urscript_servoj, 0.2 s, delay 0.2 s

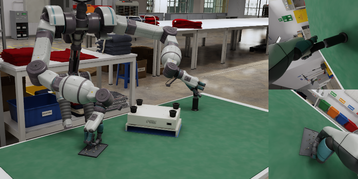R joints 75 24 -69 68 22 -89 107, 864 -215 2, 5 2 -100, 45 -90 0, 0, tips 24 48 133, 27 67 135, 8 54 93. L joints 73 76 -83 108 4 -89 37, 586 674 156, -20 89 -40, -98 -19 7, 0, tips 82 -119 98, 32 -63 106, 7 -59 95. Torso joints 500. Base. Camera 2296 -790 715, -84 47 -26, 48 88 3
servoj([1.3101, 0.4259, -1.2047, 1.1803, 0.3876, -1.5567, 1.8647]) # right
rq_move(255) # right
set_thumb([0.024, 0.048, 0.133]) # right
set_index([0.027, 0.067, 0.135]) # right
set_middle([0.008, 0.054, 0.093]) # right
servoj([1.2798, 1.3250, -1.4421, 1.8918, 0.0748, -1.5564, 0.6445]) # left
rq_move(255) # left
set_thumb([0.082, -0.119, 0.098]) # left
set_index([0.032, -0.063, 0.106]) # left
set_middle([0.007, -0.059, 0.095]) # left
set_torso([0.500])
set_base([0.000, 0.000, 0.0000])

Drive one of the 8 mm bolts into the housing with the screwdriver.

servoj([1.3083, 0.4264, -1.2040, 1.1794, 0.3870, -1.5548, 1.8647]) # right
rq_move(254) # right
set_thumb([0.025, 0.050, 0.132]) # right
set_index([0.028, 0.065, 0.134]) # right
set_middle([0.008, 0.054, 0.086]) # right
servoj([1.2793, 1.3286, -1.4424, 1.9008, 0.0725, -1.5516, 0.6461]) # left
set_thumb([0.083, -0.118, 0.098]) # left
set_index([0.032, -0.062, 0.102]) # left
set_middle([0.007, -0.059, 0.090]) # left
set_base([0.000, 0.000, -0.0001])
